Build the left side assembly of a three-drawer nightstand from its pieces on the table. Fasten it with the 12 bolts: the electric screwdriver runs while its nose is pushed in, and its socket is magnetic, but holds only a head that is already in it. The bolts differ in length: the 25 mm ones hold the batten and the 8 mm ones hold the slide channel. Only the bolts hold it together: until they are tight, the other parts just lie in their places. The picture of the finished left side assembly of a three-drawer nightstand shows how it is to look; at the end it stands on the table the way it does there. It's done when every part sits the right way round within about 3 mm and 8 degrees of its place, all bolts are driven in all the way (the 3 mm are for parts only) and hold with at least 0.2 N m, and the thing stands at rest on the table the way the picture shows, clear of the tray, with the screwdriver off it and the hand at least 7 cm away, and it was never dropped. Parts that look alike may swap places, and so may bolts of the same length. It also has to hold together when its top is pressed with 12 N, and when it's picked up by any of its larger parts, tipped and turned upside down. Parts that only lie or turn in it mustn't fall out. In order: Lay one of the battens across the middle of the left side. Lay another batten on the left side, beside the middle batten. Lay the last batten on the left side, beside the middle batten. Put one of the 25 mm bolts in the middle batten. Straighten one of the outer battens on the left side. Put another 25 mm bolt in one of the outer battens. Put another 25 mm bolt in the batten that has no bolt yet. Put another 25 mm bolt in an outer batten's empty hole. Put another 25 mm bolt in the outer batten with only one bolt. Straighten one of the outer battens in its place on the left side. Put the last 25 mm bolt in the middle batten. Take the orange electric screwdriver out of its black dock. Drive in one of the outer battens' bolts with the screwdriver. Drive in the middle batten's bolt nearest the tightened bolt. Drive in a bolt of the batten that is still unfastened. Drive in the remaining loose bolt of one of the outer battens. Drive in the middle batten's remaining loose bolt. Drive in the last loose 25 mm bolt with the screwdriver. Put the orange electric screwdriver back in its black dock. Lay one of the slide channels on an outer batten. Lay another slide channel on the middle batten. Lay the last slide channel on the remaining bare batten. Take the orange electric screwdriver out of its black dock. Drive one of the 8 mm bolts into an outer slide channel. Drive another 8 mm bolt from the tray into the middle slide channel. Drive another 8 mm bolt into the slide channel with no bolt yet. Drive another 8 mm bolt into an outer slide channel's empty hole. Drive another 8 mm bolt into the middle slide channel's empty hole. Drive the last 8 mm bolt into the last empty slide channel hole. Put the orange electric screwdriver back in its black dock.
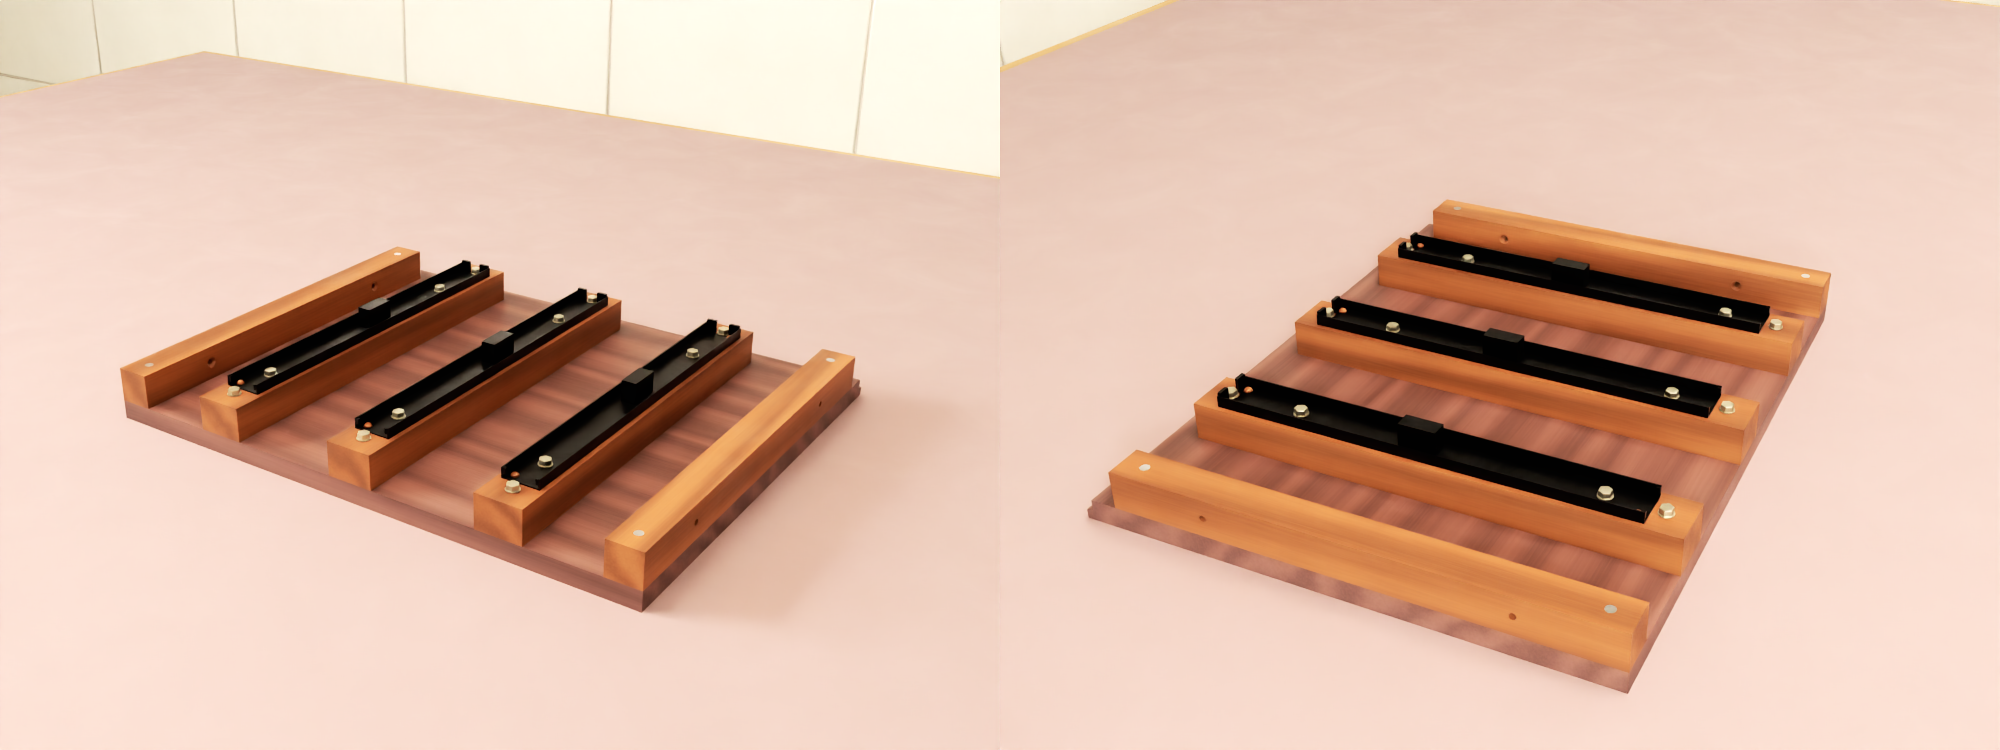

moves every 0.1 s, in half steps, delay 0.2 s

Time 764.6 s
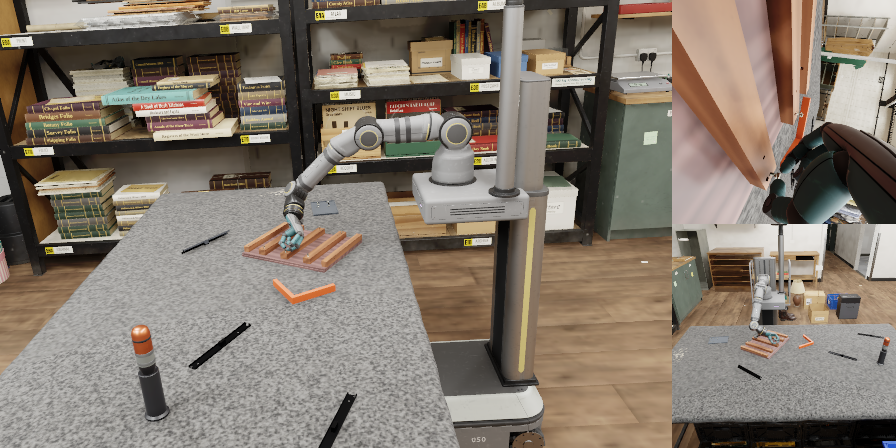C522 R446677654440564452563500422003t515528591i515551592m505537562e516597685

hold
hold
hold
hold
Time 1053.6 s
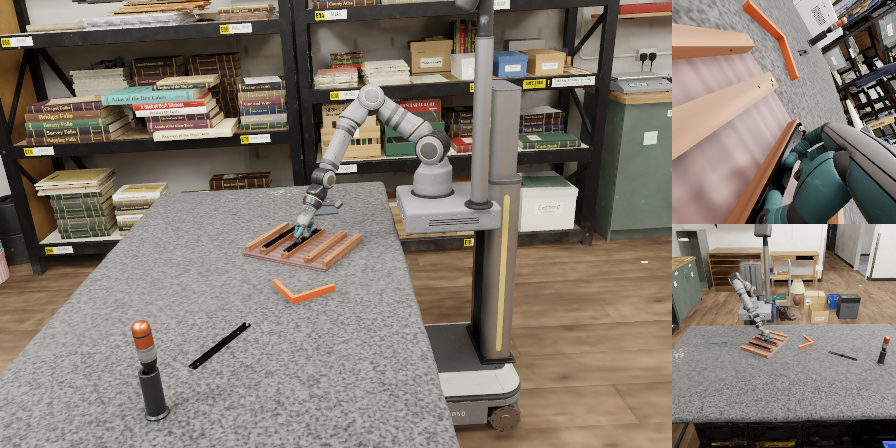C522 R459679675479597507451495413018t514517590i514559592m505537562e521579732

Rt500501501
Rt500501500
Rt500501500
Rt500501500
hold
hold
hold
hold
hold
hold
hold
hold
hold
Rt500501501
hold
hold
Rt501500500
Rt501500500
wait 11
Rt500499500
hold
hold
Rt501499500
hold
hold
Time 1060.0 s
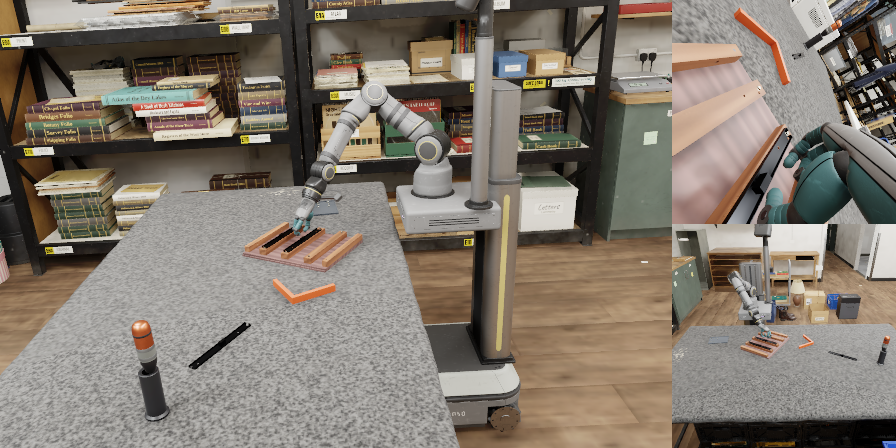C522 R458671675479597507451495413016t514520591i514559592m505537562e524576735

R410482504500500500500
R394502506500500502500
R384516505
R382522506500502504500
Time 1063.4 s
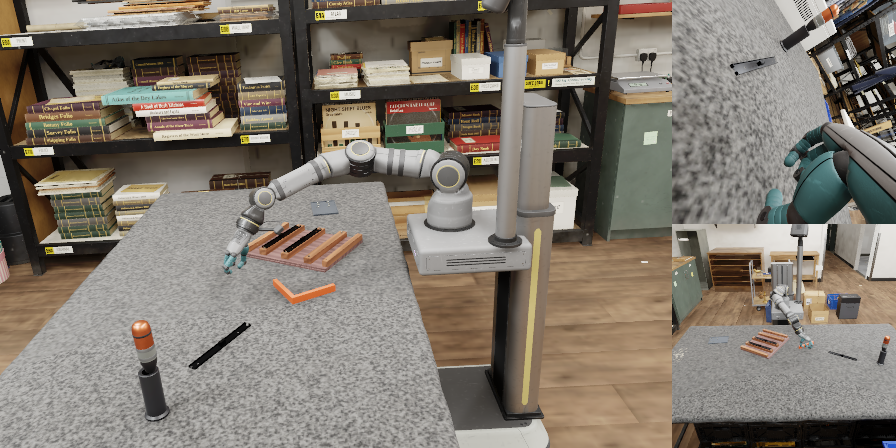C522 R416669600476597508450495413017t514519591i514560592m505537562e508608654

B500567500
B500563499
B500558499
B500553499
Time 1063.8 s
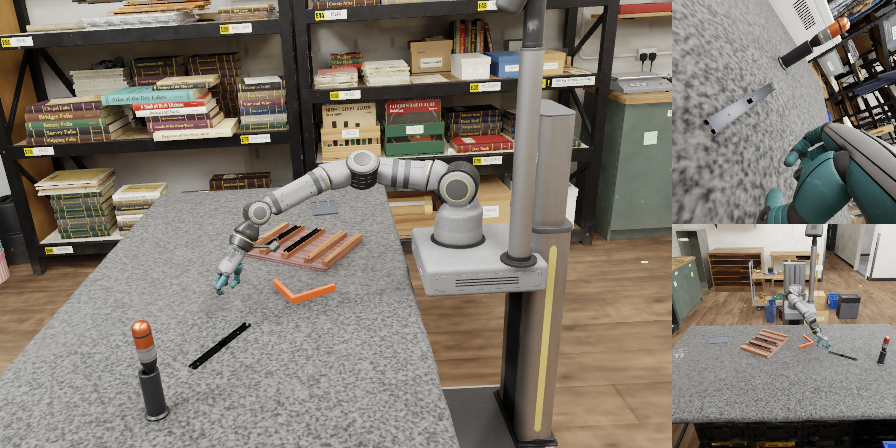C522 R416669571476597508450495413017t514519591i514560592m505537562e508608625

B500546500
B499539500
B499532500
B500524499
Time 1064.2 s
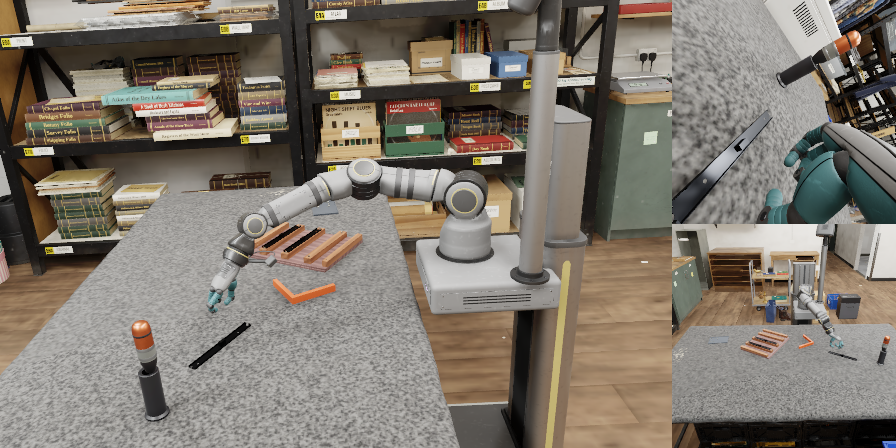C522 R416669550476597508450495413017t514519591i514560592m505537562e508608603

B500516499
hold
hold
hold
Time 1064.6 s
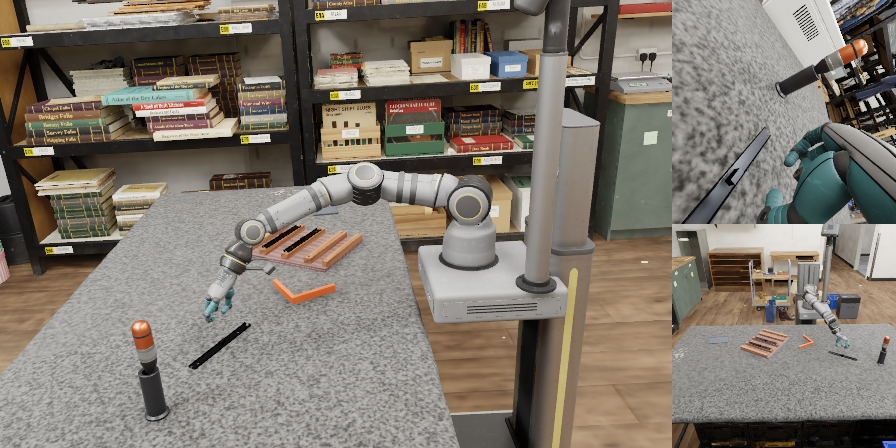C522 R416669542476597508450495414017t514519591i514560592m505537562e508608592

hold
hold
hold
hold
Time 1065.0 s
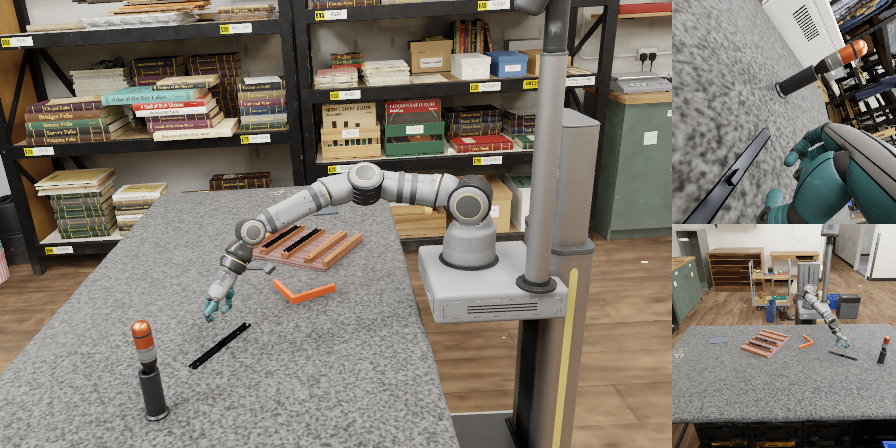C522 R416669542476597508450495414017t514519591i514560592m505537562e508608592

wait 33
R500502500
R502512498
R502528496
R505550491500498500500
R507568489
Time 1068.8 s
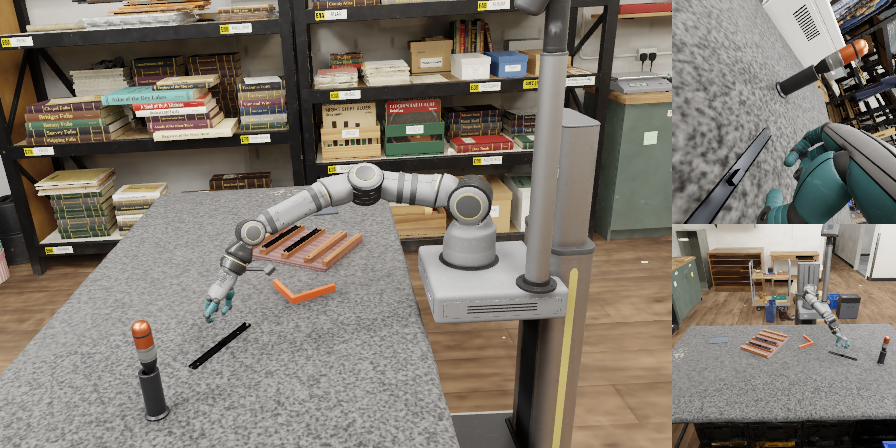C522 R416670542476597508450495414017t514519591i514560592m505537562e508609592

R507574489
R503566492
R500548496
R498530498
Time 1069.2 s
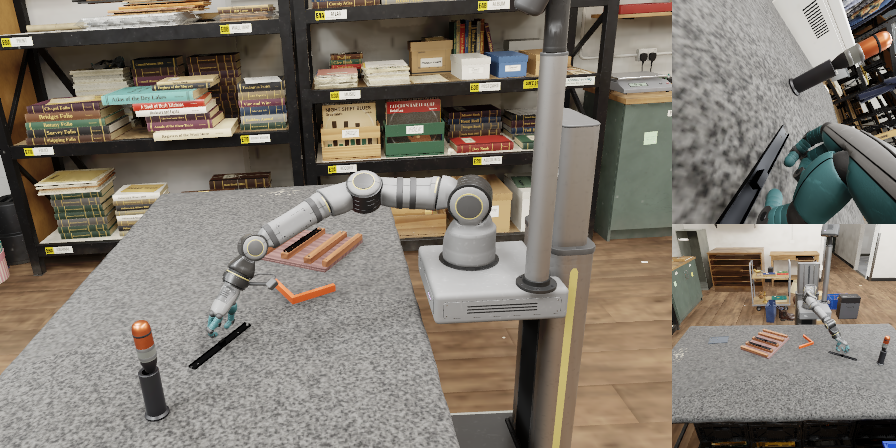C522 R417680540476597507451495413017t514519591i514560592m505537562e508613590

hold
hold
hold
hold
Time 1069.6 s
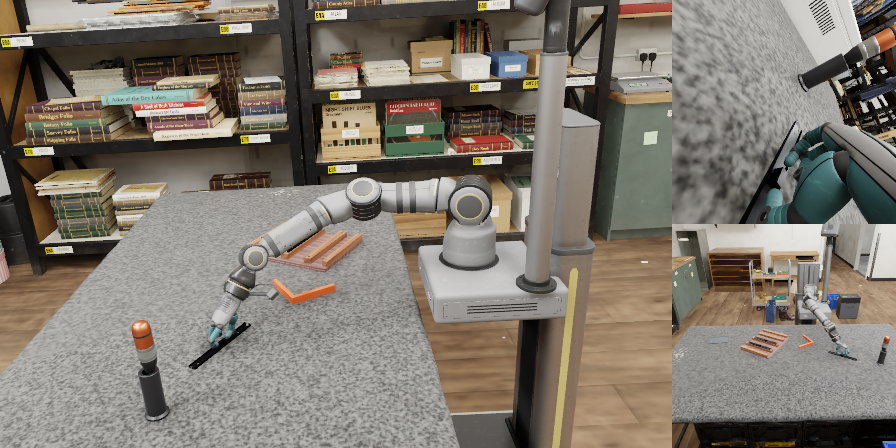C522 R416685539476597507451495413017t514519591i514560592m505537562e507617589

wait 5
R502500500
R502502500
R502504500
R500504500
R500506500
hold
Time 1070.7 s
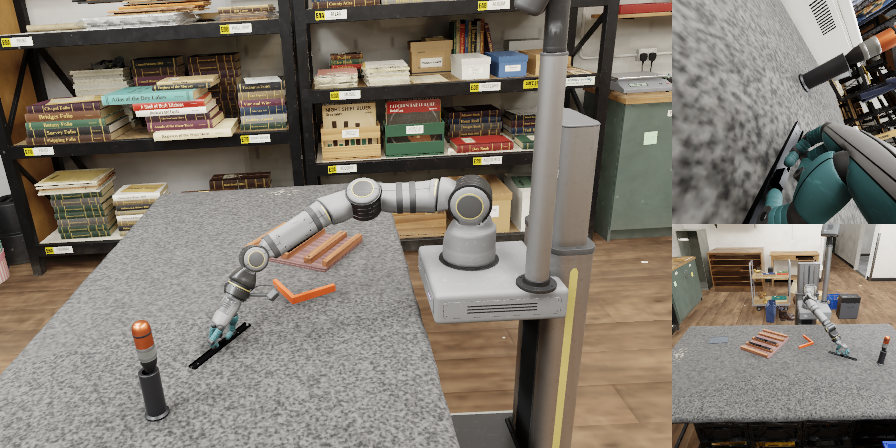C522 R417685539476597507451495413017t514519591i514560592m505537562e507618589

R500504502500498500500
R500506500
R500506500
R500498500500500500500
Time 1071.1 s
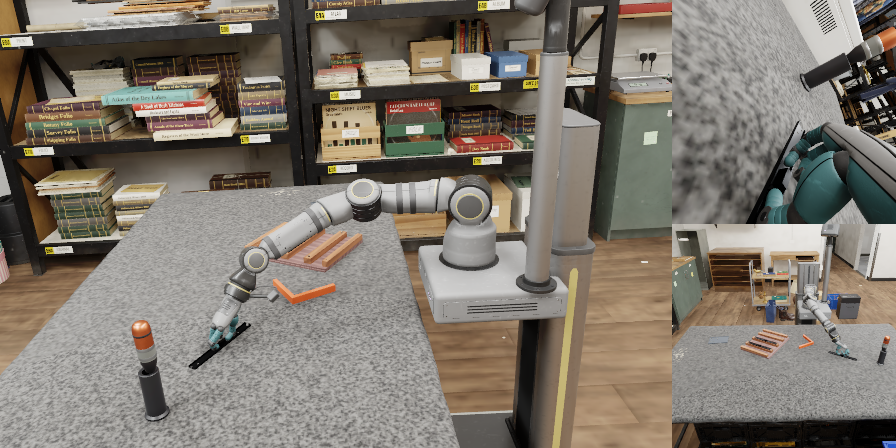C522 R417686539476597507451495413017t514519591i514560592m505537562e507618589

hold
Rt501499501
hold
Rt501499500
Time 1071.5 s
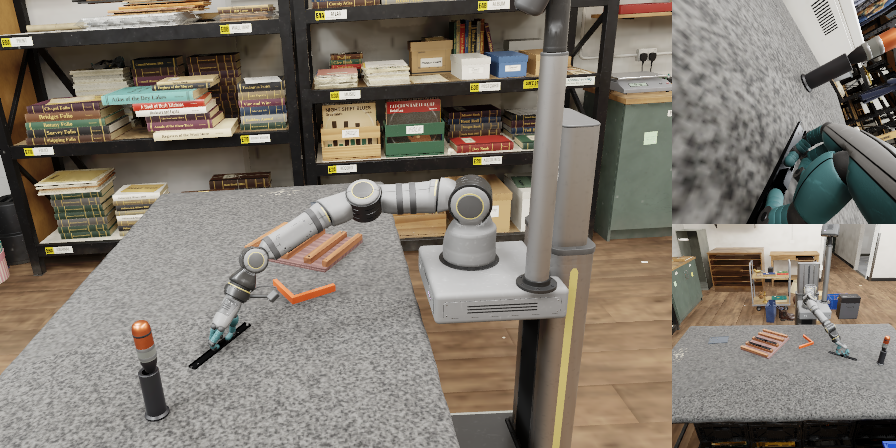C522 R417686539476597508451495413017t513519590i514560592m505537562e507618588

R500500502
hold
Rt500504500i500495500
Rt500505500
Ri500495500
Ri501495500
hold
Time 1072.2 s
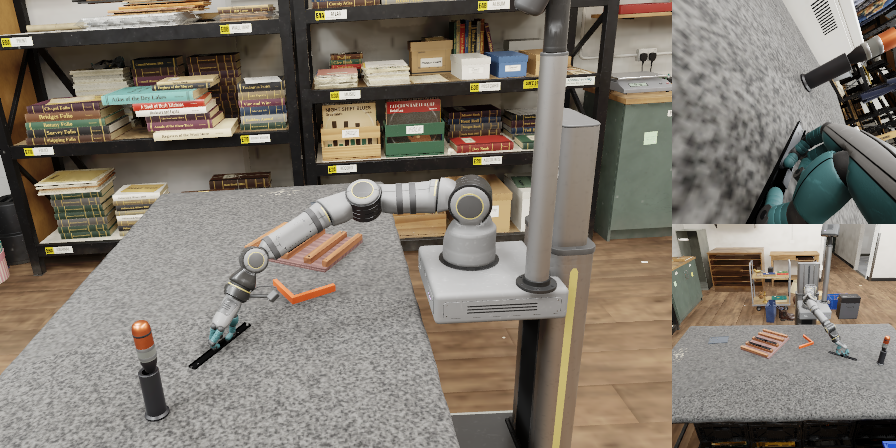C522 R417686539476597507451495413013t514521590i514557592m505537562e507618589

Rt500502500
R500500500t501503500i500500499
hold
Rt500499500i500498499
Rt500501499i501495499m500500499
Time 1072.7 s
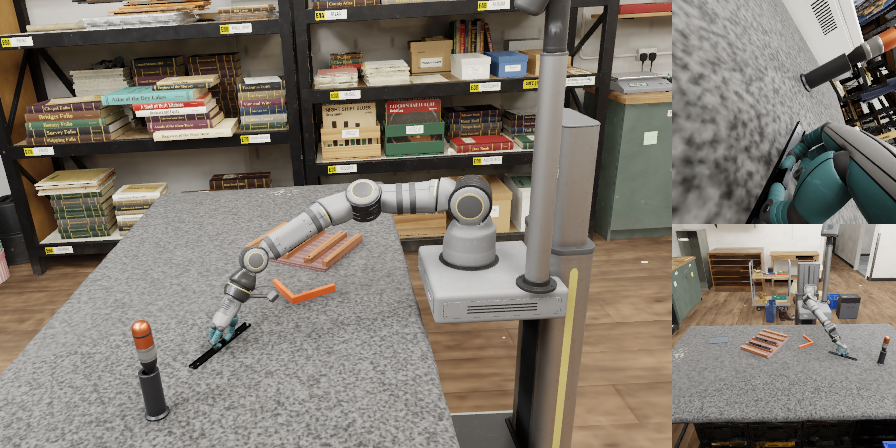C522 R417686539476597507451495413008t514525590i515553592m505537562e507618588

Rt500504498i501493498m500500497
hold
Rt501506498i501494498m500500497
R500498502m500500497
hold
Rm500500497
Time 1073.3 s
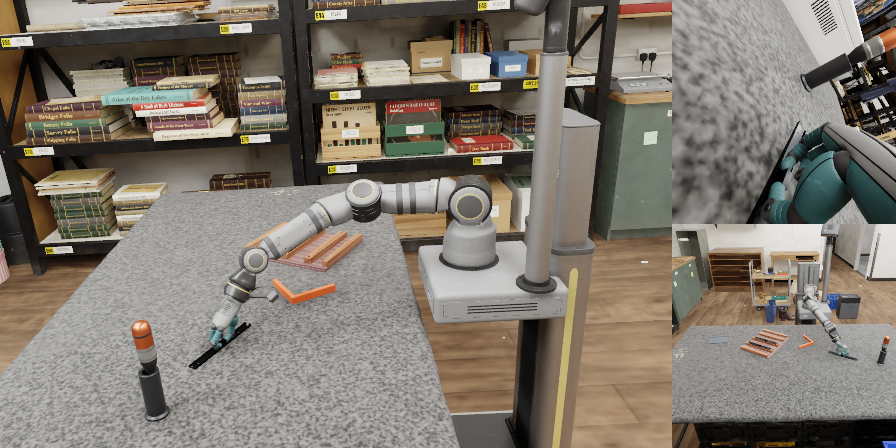C522 R417686539476597507451495413007t514525590i515551592m505537559e507618588

Rt501505498
Rm500500498
Rt500504498i500495498m500500498
Rm500500498
Rm500501498
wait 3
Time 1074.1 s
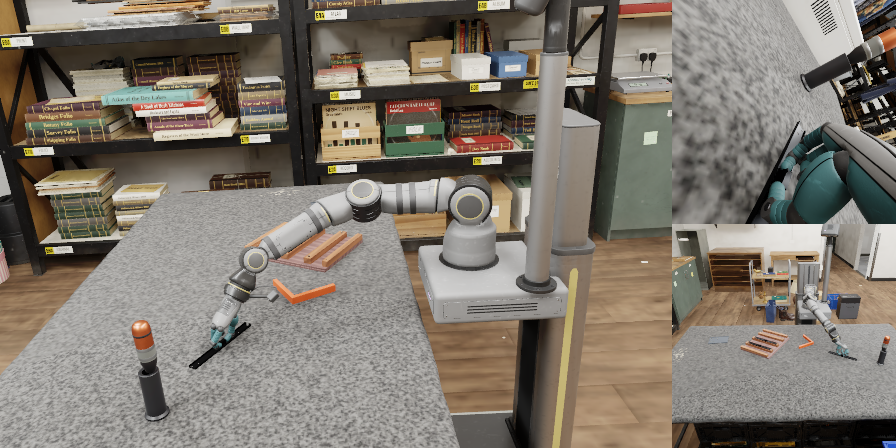C522 R417686539476597507451495413007t514525590i515551592m505538553e507618588

Rt500503499i501496498
Rm500500501
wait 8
Rt500504498
hold
hold
hold
R500496500
R500488500m500500499
R500470502
R500450502
R500428504500502500500
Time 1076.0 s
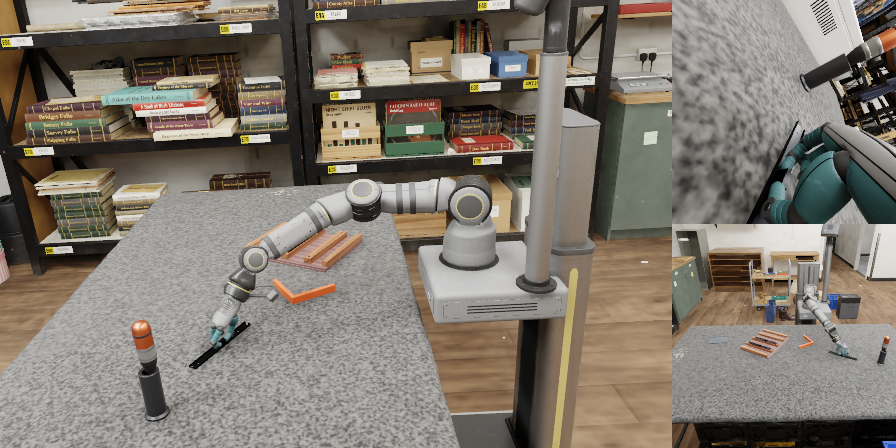C522 R417685539476597507451495413007t514525590i515551592m505538553e507618588

R503414508500506500500
R508416517500512500500
R516430532500522500500
R523454546500532500500
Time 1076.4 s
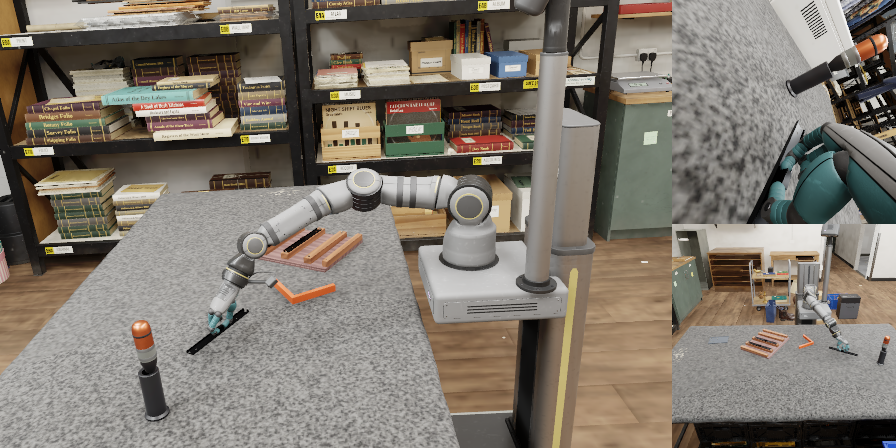C522 R417675540476597508450495414007t514525590i515551592m505538553e508612590

R529474559500542500500i501495498
R532490567500548500500
R533496573500550500500
R533498575500550498500
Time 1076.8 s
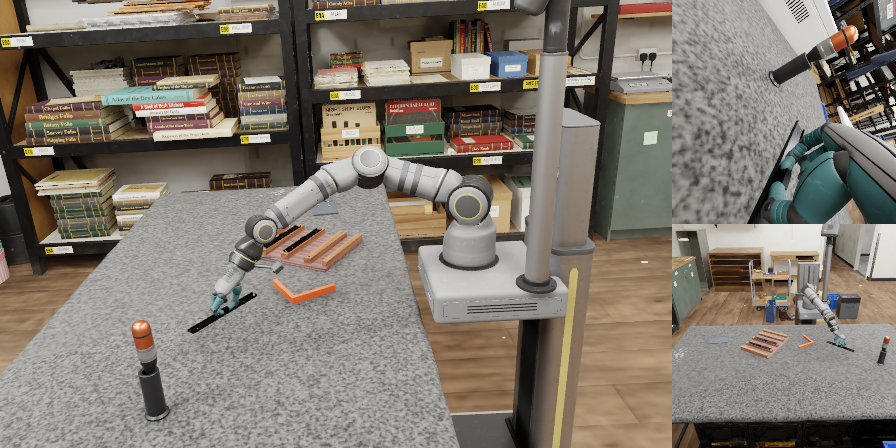C522 R420668547478597512436495424007t514525590i515551592m505538553e511598594

R533498575500552498500
R535498574500552498500
R535498572500552500500i500496498
R535498572500552500500
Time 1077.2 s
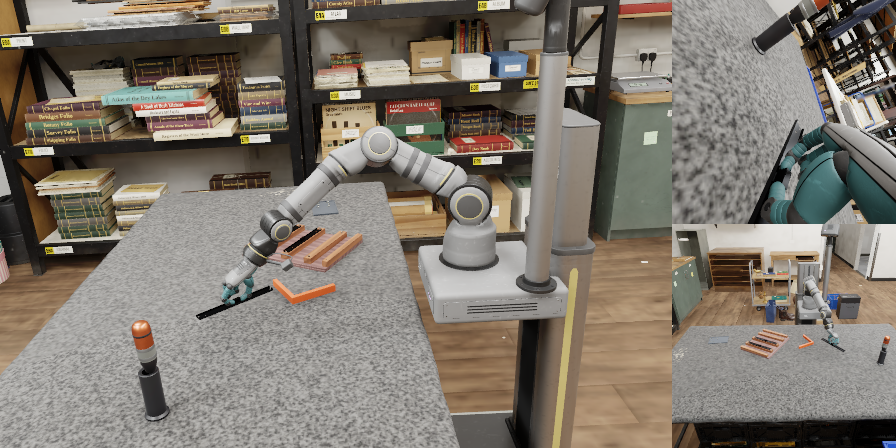C522 R426668558482597518417495444007t514525590i516551592m505538553e517585590

R533498573500552500500
R531498573502552500500m500500501
R531498573502552500500
R533498573502552502500
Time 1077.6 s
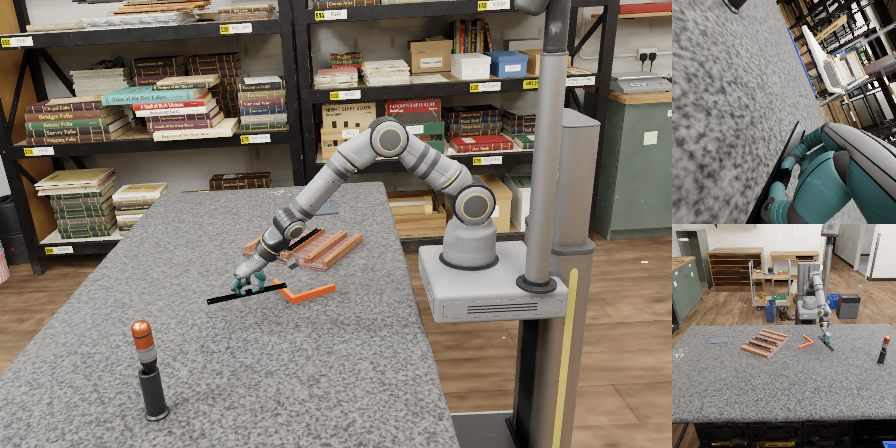C522 R431668570488597521405495469007t514525590i515551592m505538553e522576578

R534498571502552502500
R534498571502552500500
R532500571502552500500m500500499
R533500573502552500500
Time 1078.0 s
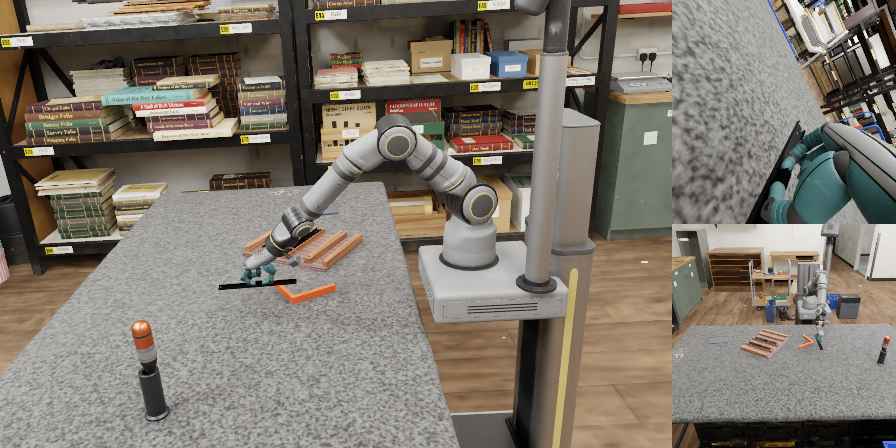C522 R437668581494597524400495497007t514525590i515551592m505538554e525574567

R533500573502552500500
R533498573500550500500
R535500572500550500500
R535502572500550500500
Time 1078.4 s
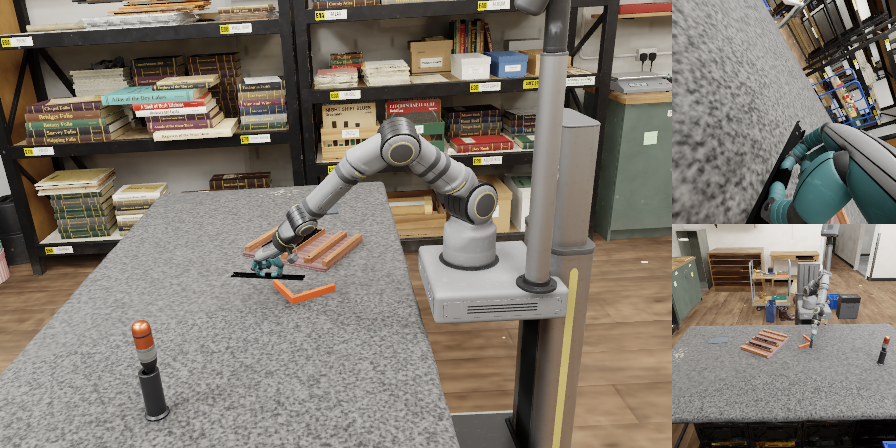C522 R442668592501597525403495525007t514525590i515551592m505538553e526575560

R534502571502552500500
R535502572502552500500e488514497
R533500573502552500500
R533500573500552500500
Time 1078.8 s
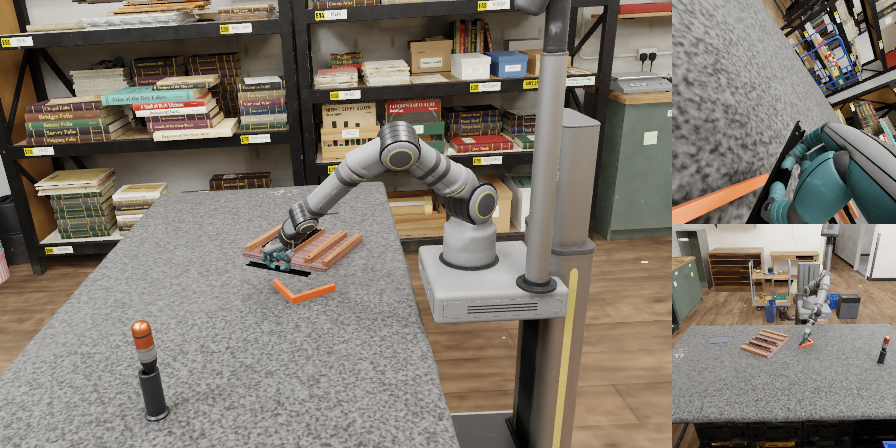C522 R448669603508597524414495550007t514525590i515551592m505538553e526577558

R535498572500552500500
R535498572500550500500
R535498572500550498500
R535500574500550498500
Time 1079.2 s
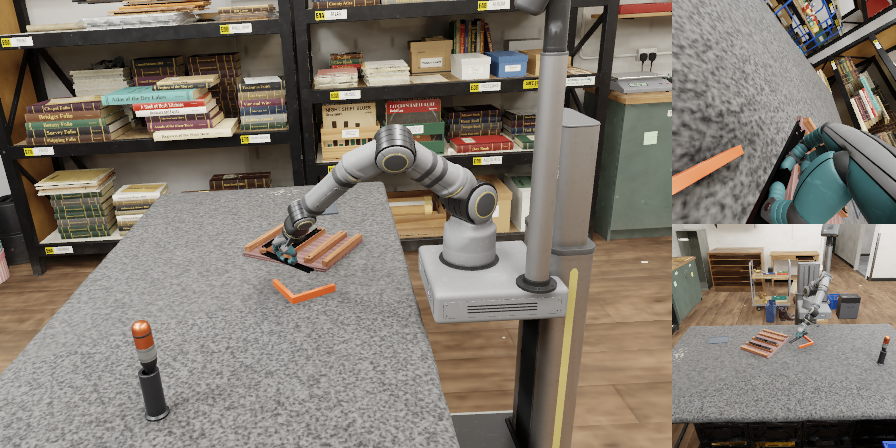C522 R453669615514597521431495572007t514525590i515551592m505538553e524579559

R535500576500552500500
R535500576502552500500
R535498576502552500500
R535498574500550500500
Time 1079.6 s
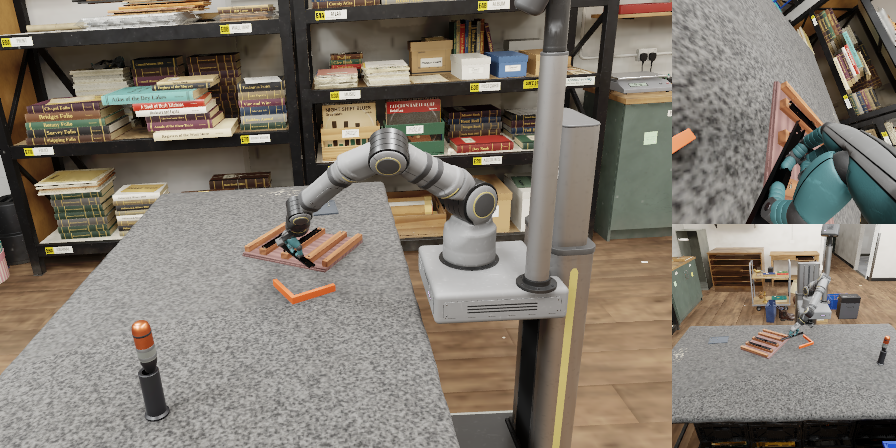C522 R459669626520597516454495588007t514525590i515551592m505538553e521581562

R533498573500550500500
R533500575500550500500
R531500575500550500500
R533502575500550498500
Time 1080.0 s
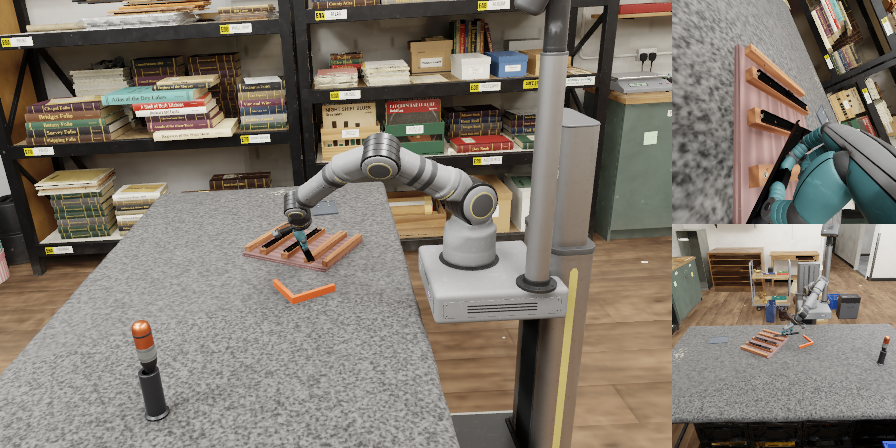C522 R465668637523597510480495598007t514525590i515551592m505538553e517584567

R535502572500552500500
R537504572500552500500
R537502574502552500500
R535502574502550500500
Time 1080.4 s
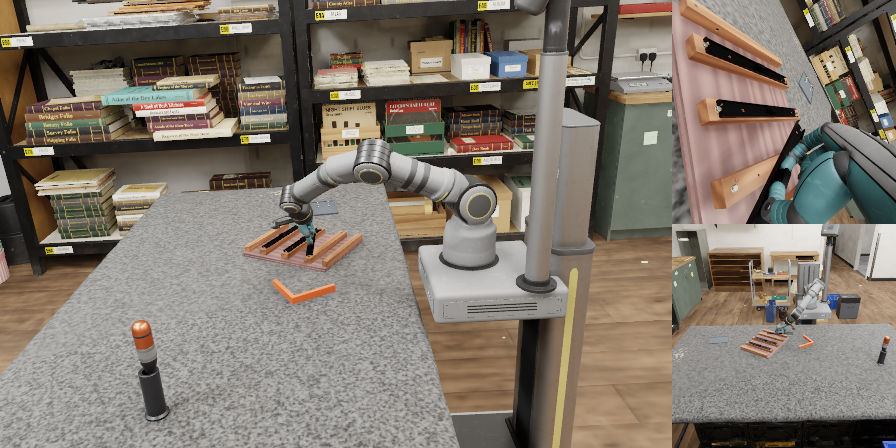C522 R470669649526597503508495600007t514525590i515551592m505538553e513590574

R533502573500548500500
R530506565500544500500
R527510555500538500500
R521514540500526500500
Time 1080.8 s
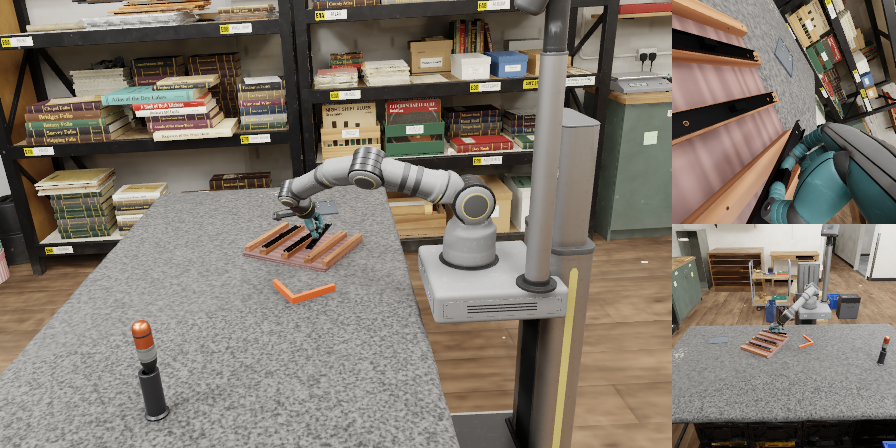C522 R475669660525597496534494594007t514525590i515551592m505538553e510596584

R515514524500518500500
R508510513
hold
hold
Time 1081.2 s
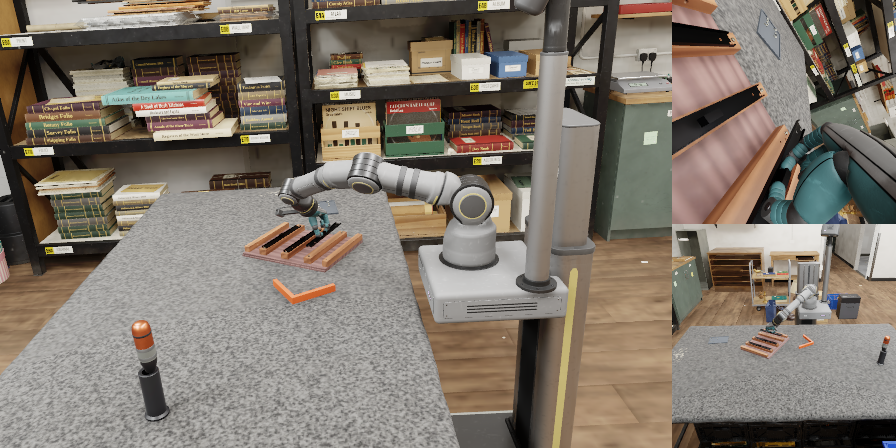C522 R478671666525597493548494588007t514525590i515551592m505538553e510602593

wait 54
R500502500
R500504500
R500510500498502502500
R500516498498504502500
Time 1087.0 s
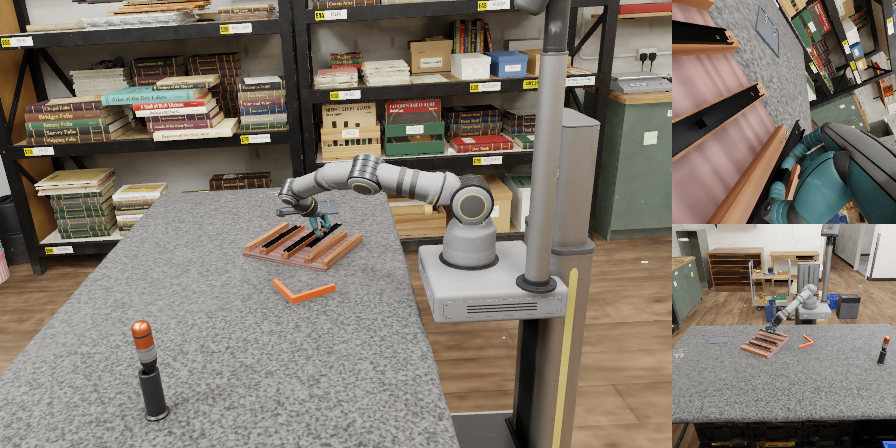C522 R478672666525597492549494587007t514525590i515551592m505538553e510603594

R500520498498504504500
R502522498498504504500
R502518500
R502514500
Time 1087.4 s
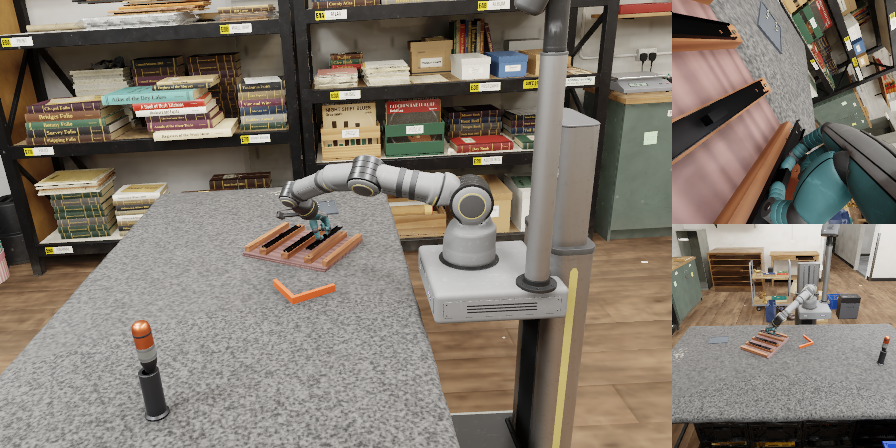C522 R478675666523597491550496586007t514525590i515551592m505538553e510604595

hold
hold
hold
hold
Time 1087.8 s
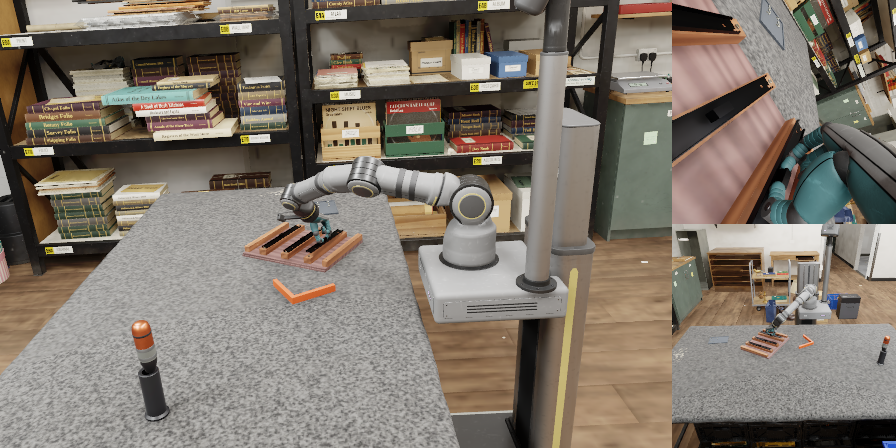C522 R479677666522597491551497586007t514525590i515551592m505538553e510605595

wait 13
R500500500
hold
R500502500
R500504498
R500506498
R500506500
R500506500
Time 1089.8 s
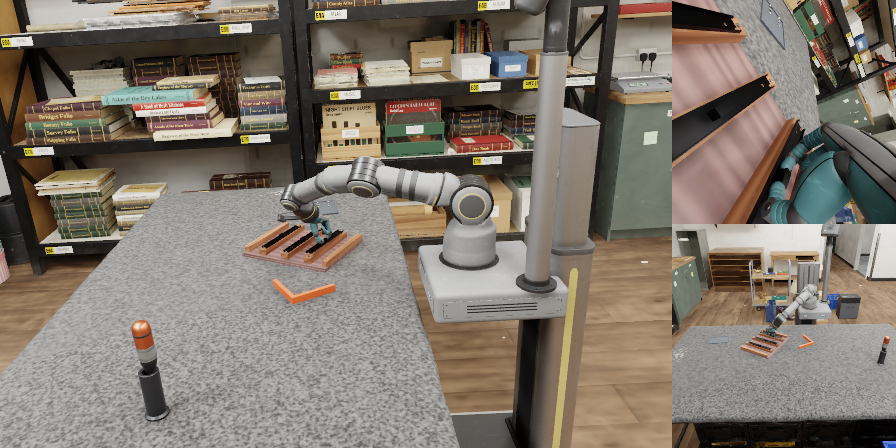C522 R479677666522597491551497586007t514525590i515551592m505538553e510605595

R500504500
R500504500
hold
R500502500
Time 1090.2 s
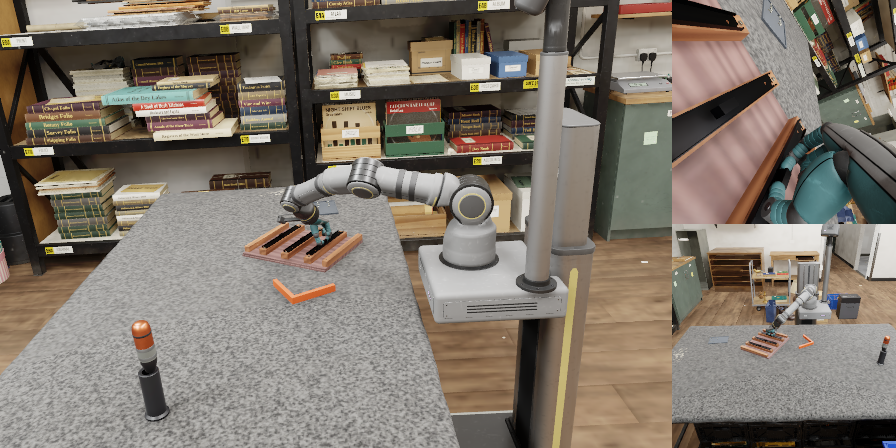C522 R479678666522597491551497586007t514525590i515551591m505538553e509606595

hold
Rt500504498i501495498
hold
hold
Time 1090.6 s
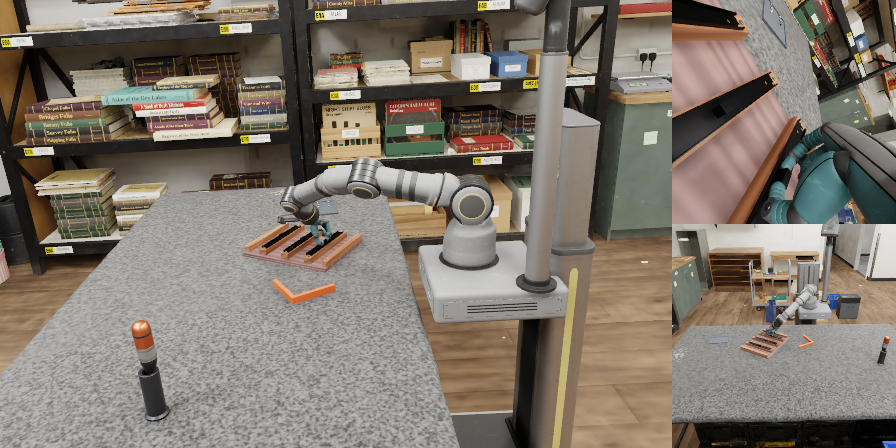C522 R478679666522597491551497586007t514525590i515551591m505538553e509606595

hold
hold
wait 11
R502500500
R502500498
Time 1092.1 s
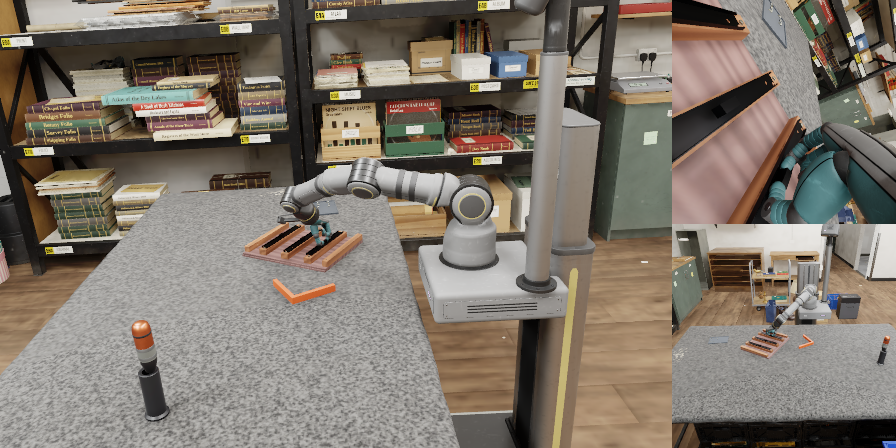C522 R478679666522597491551497586007t514525590i515551591m505538553e509606595

hold
R500500496
hold
R498502496
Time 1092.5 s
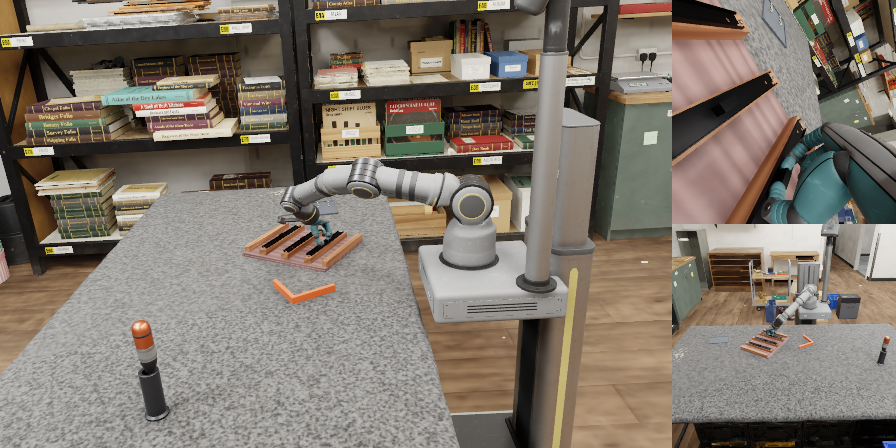C522 R479679665522597491551497586007t514525590i515551591m505538553e509606595

R498500496
R498500496
hold
R500500500
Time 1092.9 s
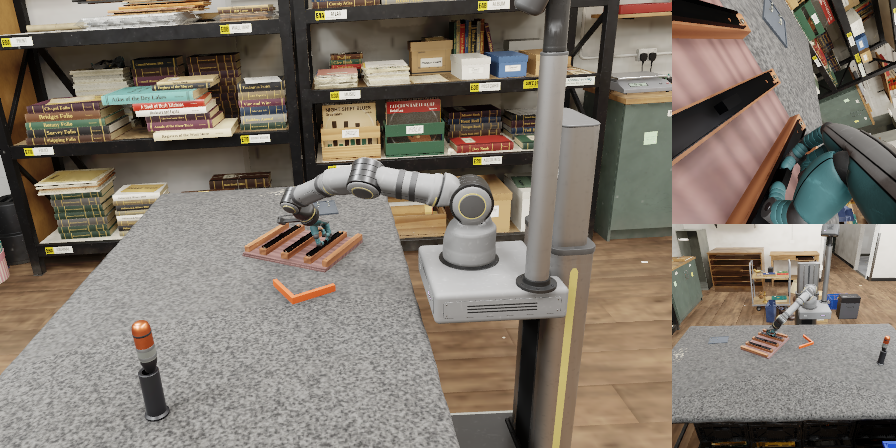C522 R478679665522597491551497586007t514525590i515551592m505538553e509606594

hold
R502502500i501495498
hold
R500502500
Rt501504499
